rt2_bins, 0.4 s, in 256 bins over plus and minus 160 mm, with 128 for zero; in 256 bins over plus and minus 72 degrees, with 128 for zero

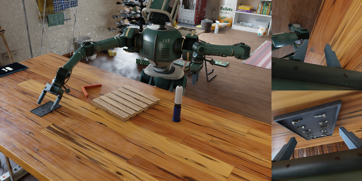R 721 -462 785, 68 -17 -71, 23 97 0, 110. L 287 298 892, -2 0 -100, 99 -12 -2, 42. Base. Camera 1827 496 1592, -83 -31 -45, -36 93 2

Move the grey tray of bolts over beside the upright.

0 128 127 121 128 128 128 0 128 128 128 128 128 128 157 128 128 128
